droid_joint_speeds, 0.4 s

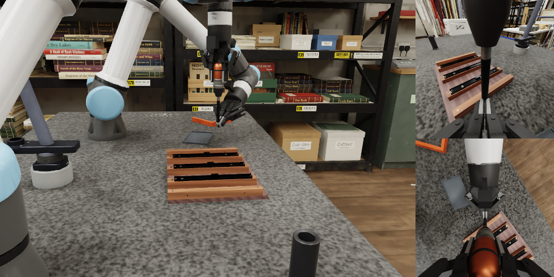R joints 47 36 55 91 90 -7, 470 211 263, 0 -1 -100, 81 -59 1, 34. L joints -12 24 107 77 54 24, 486 230 105, -50 -72 -48, -82 57 0, 2. Camera 337 -841 379, 9 95 -30, 100 -9 1

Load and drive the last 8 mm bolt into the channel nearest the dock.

[0.00, 0.00, 0.00, 0.00, 0.00, 0.00, 1.00, 0.00, 0.00, 0.00, 0.00, 0.00, 0.00, 0.82]
